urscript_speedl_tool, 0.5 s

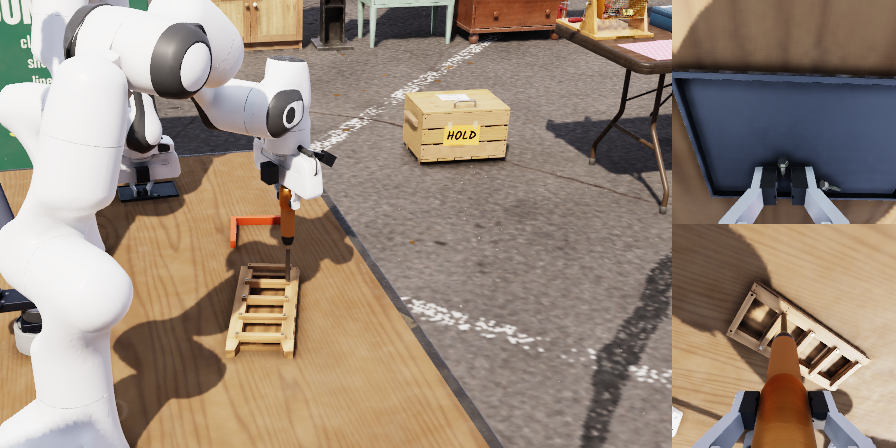R -79 720 1616, 0 100 0, 57 0 -82, 34. L -478 925 2100, 0 100 0, 94 0 34, 10. Camera 940, 1 43 90, 100 -2 0

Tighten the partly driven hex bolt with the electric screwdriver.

speedl(in_tool([0.000, 0.000, 0.002, 0.00, 0.00, 0.00]), a=5) # right
rq_move(255) # right
speedl(in_tool([0.000, 0.000, 0.000, 0.00, 0.00, 0.00]), a=5) # left
rq_move(223) # left
